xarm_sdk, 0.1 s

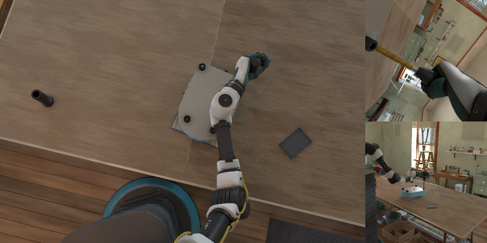R 490 -624 251, 0 -98 -19, 100 0 1, 0, tips 16 43 122, 21 49 125, 5 44 122, -13 47 121, -27 58 109. Base. Camera 191 -241 1259, 18 -6 -98, -28 -96 0
arm.set_servo_cartesian([490.1, -624.0, 250.6, 177.4, 79.1, 87.3])
arm.set_gripper_position(0)
arm.move_thumb(16.2, 42.6, 122.2)
arm.move_index(21.4, 49.2, 124.8)
arm.move_middle(4.7, 44.3, 122.3)
arm.move_ring(-12.5, 46.7, 121.3)
arm.move_little(-26.9, 58.2, 109.1)
base.move(0.0, 0.0, 0.0)

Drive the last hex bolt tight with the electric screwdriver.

arm.set_servo_cartesian([490.5, -624.4, 255.9, 176.9, 78.9, 86.8])
arm.move_thumb(23.8, 61.6, 114.2)
arm.move_index(18.4, 25.9, 112.3)
arm.move_middle(4.3, 42.1, 120.7)
arm.move_ring(-12.6, 47.4, 121.1)
arm.move_little(-25.3, 58.6, 108.9)
base.move(-0.1, 0.2, 0.0)
